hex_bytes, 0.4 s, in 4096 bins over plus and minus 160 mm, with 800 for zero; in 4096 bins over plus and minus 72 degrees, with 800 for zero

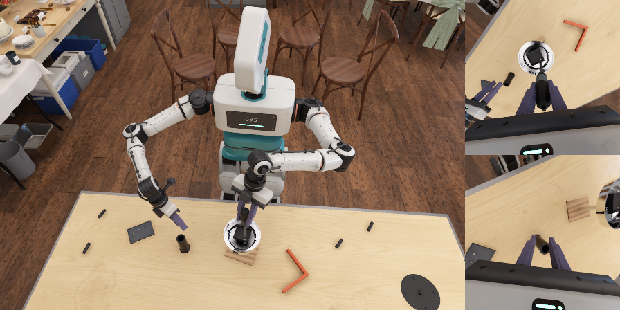R -251 1121 542, 32 94 -13, 69 -32 -65, 34. L 13 930 466, -18 95 -24, 80 0 -61, 30. Base. Camera 2026, -2 77 63, 100 3 0

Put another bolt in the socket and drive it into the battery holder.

5CD4C680587779CBEAC86800800800800800800FFF800800800
